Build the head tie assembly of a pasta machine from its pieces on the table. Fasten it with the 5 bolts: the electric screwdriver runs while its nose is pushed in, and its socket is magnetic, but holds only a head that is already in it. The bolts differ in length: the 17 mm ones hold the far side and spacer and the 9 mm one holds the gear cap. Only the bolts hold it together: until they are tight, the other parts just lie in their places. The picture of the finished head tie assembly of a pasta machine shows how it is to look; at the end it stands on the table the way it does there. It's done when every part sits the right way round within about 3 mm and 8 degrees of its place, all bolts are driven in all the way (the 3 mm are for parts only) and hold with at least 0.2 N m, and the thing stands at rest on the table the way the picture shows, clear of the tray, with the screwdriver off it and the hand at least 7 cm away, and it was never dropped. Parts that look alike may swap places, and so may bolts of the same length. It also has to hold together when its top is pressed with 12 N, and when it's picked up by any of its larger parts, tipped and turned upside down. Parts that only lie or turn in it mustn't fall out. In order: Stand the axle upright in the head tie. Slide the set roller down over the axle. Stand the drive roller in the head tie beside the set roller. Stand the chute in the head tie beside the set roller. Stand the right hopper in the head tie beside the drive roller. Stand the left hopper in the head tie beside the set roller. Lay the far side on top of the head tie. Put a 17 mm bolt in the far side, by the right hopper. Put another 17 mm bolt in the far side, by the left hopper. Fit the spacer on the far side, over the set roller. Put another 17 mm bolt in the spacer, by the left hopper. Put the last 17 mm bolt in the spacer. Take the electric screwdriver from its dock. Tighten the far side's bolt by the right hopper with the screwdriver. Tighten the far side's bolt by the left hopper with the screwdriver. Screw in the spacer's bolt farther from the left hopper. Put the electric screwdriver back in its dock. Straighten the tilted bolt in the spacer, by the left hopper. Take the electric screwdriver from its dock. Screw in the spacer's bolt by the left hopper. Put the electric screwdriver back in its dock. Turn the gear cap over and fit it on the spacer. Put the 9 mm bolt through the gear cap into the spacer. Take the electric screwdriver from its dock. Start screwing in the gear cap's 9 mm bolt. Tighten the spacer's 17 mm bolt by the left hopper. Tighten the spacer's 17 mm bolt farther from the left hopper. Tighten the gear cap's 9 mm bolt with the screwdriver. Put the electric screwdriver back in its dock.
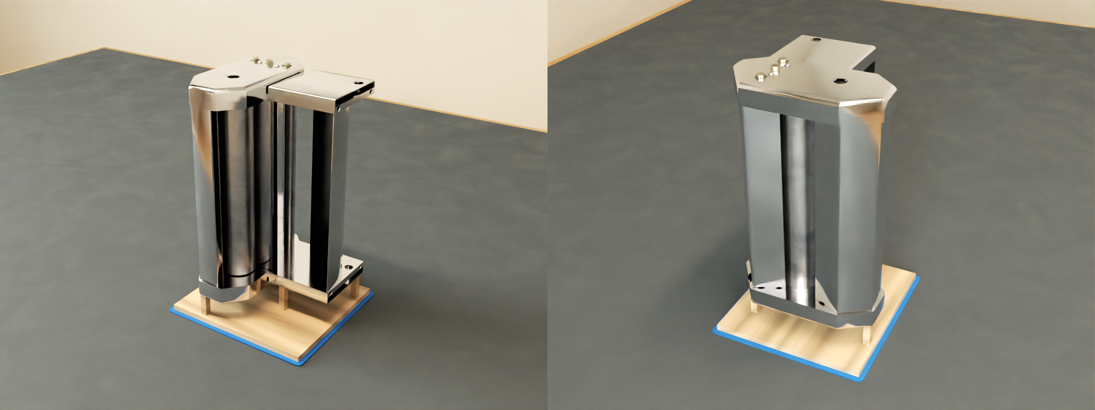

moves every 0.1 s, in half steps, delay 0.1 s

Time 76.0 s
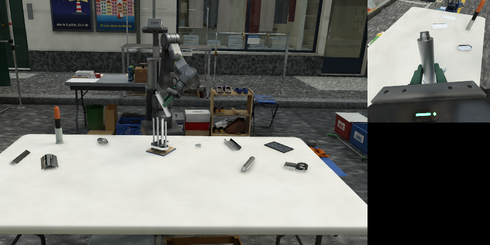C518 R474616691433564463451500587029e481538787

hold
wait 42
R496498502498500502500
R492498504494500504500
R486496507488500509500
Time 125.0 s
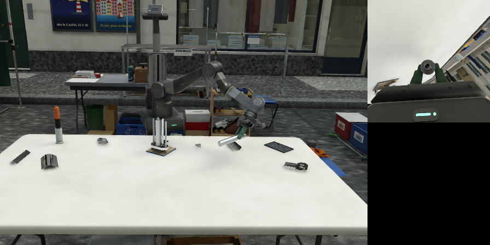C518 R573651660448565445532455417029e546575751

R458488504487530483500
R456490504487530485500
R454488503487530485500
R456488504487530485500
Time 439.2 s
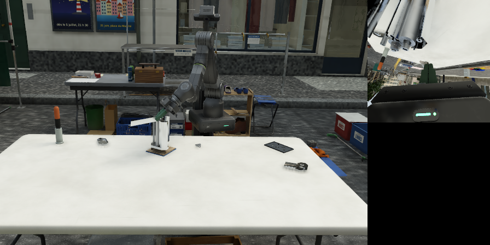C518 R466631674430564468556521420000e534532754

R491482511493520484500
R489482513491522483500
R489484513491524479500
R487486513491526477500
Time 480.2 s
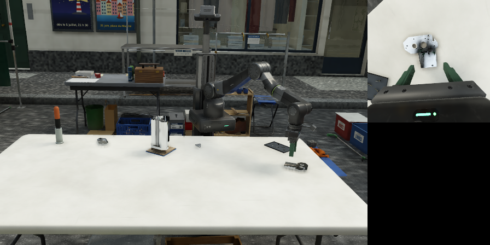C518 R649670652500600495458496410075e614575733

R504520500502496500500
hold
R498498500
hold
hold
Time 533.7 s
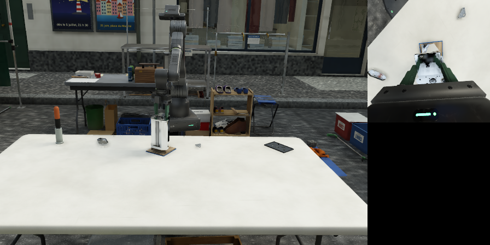C518 R473637706500600500585500448062e494518774

R500498502496496496500
hold
R500498502
R500500502500500502500
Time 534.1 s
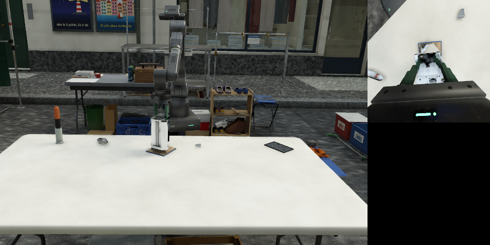C518 R472637707503600498586496449062e493518775

R500500502502500502500
R500498502502500504500
R500498502504500504500
R502500502504500504500
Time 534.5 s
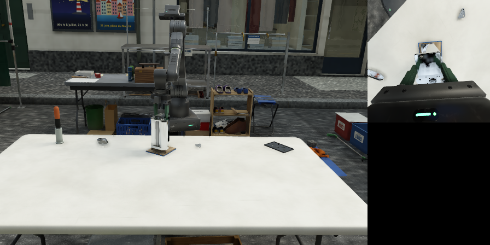C518 R472637707501600498586498449062e493518774

R500500502
R500500502502500504500
hold
R500500502
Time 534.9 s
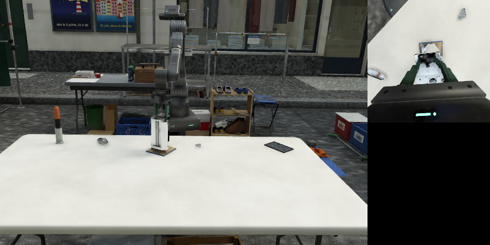C518 R472637706500600499586499449062e494518774

hold
R500498502
hold
hold
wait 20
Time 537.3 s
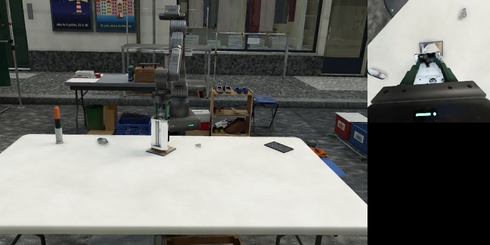C518 R472637707500600500586500449062e494518774

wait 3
R500500502500502500500
R500500504496502496500
R500500504496502494500
hold
R500498502
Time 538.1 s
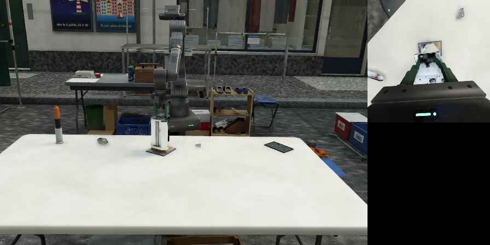C518 R472637707503600497585496448062e493518775

R500496500
hold
R500500502498498500500
hold
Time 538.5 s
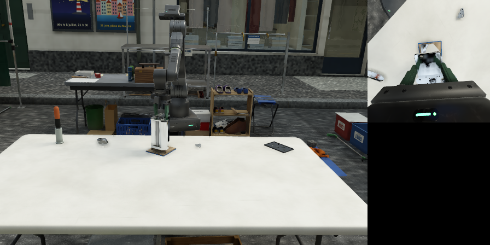C518 R472637707503600498586496448062e493518774

hold
R500498502500502500500
R500500502
hold
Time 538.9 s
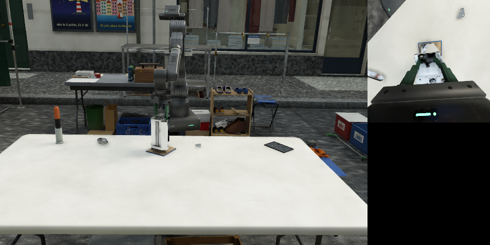C518 R472637707502600497586497448062e493518775

R502498502
hold
R500498502500498498500
hold
R498498502
R500498502498502500500
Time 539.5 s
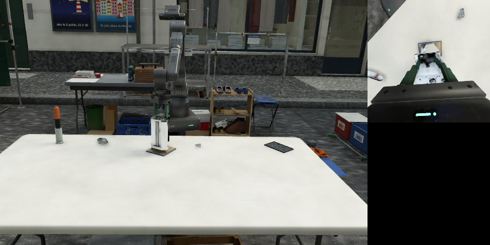C518 R472637707503600498586496449062e493518775

hold
R502500502500502500500
R502496502
R500496502500498500500
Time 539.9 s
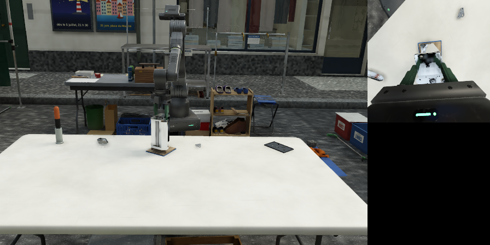C518 R472637707503600497585496448062e493518775

R498500504
hold
R500498502
R500498502500502500500
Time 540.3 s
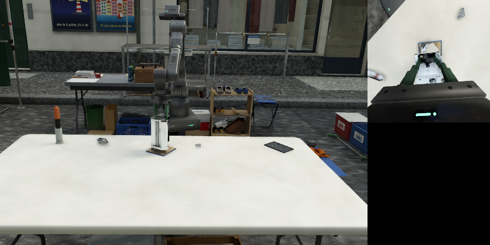C518 R472637707502600497586496449062e493518775

R502500502
hold
R500498502
R500498502500498498500
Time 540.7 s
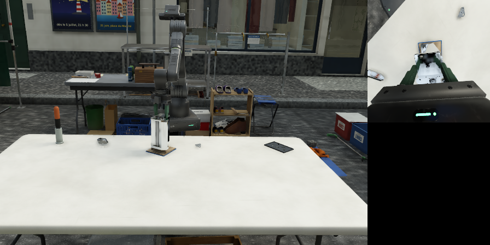C518 R472637707502600497585497448062e493518775

hold
R500498502
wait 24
R500498500
R500498500500502500500
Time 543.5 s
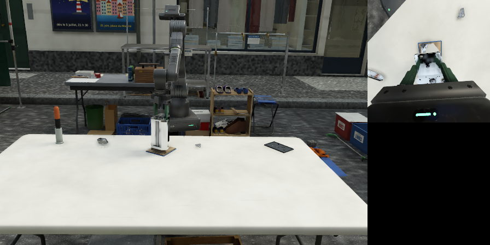C518 R472637707503600497586496449062e493518775

R500498500500502502500
R500498500502500502500
R500498500502500502500
R500498500502500504500
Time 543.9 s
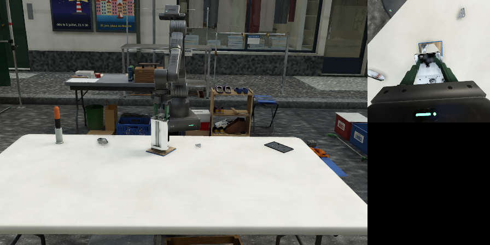C518 R472637707502600499586498448062e493518774

hold
R500496502500500502500
R500498502
hold
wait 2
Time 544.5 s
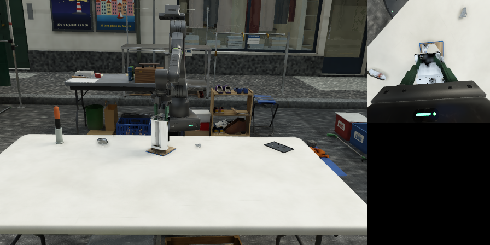C518 R472638707500600500586500448062e494518773

R500500502
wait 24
R500502502502500500515
R500502502502500500506
hold
hold
hold
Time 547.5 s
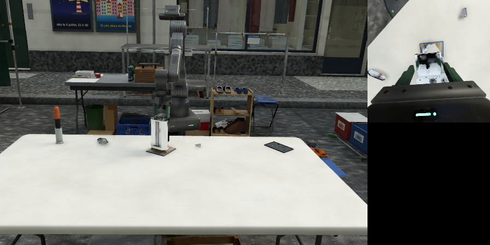C518 R472638707500600501586501448077e494519773

hold
hold
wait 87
R500488502
R502470502
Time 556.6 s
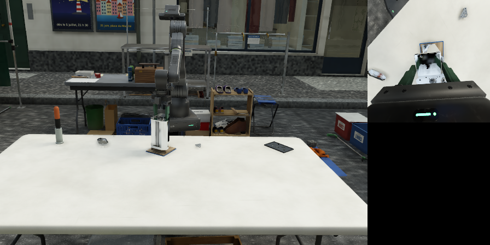C518 R472638707500600501586501448068e494519773

R512458501498500500460
R528454504500500500460
R553464507500500500460
R579482507
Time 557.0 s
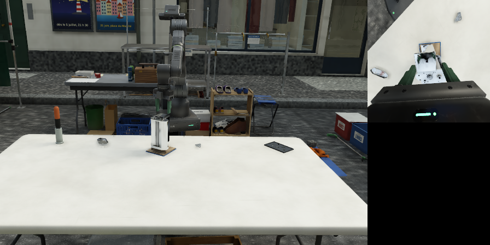C518 R478629707499600500586501448053e496516780

R595496510500498500460
R601506512
R603510512
R605514511
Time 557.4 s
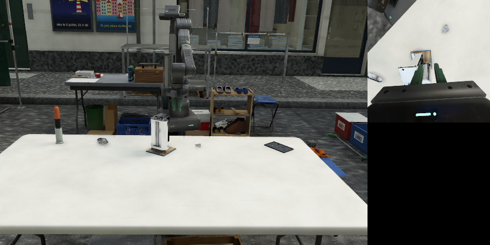C518 R500629709499600500586501449028e502515783

R603516512
R601518510
R601520508
R601520508
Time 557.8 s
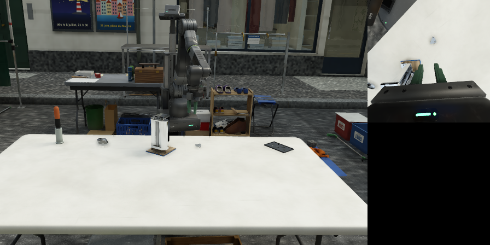C518 R519633711499600500586501449027e507516782

R601520510
R599522510
R599522510
R601522512
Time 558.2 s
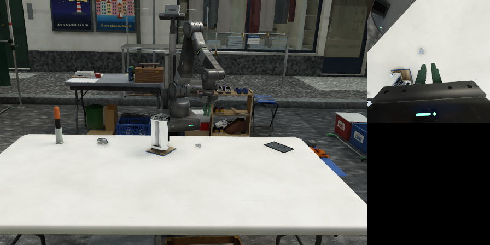C518 R541637713498600500586502449013e516518779

R601522512
R599522512
R599522510
R599522510
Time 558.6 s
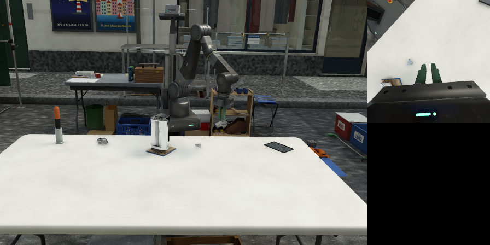C518 R563642715498600501586502449013e528522776

R599524512500498498500
R599524512
R597524510
R597524510
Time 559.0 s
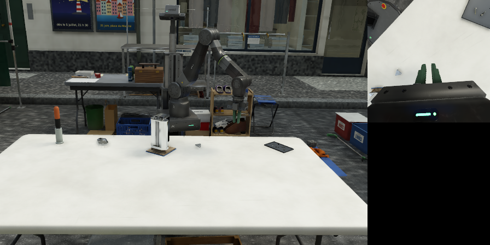C518 R585647717498600500587502450013e541529774

R597522510
R597522512
R597524512
R597524510
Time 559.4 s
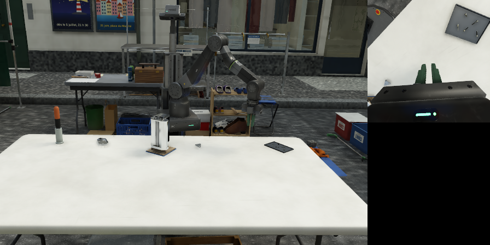C518 R606653719498600500586502450013e554537772

R597522510500500498500
R597522510
R595524510
R591524508
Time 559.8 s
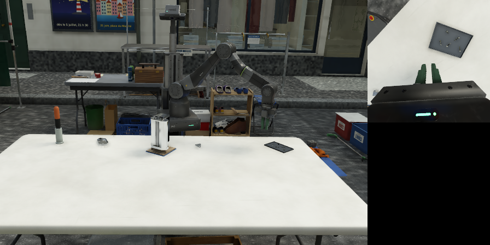C518 R628658721499600501587501450013e567548772

R583522509
R573518507
R559514506
R544510505
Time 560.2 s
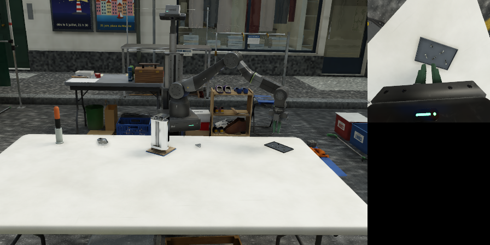C518 R646663723499600501587501450013e579562772

R528506504
R512500503
hold
hold
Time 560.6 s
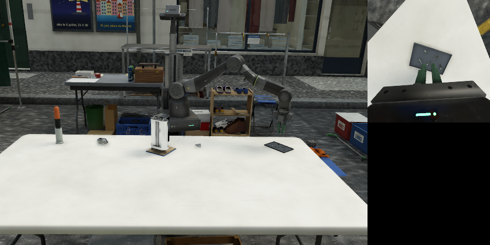C518 R651665723499600500587501450013e583568772

R498498500
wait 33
R496500500500502498529
R496502500500508498500
R494504498502516498500
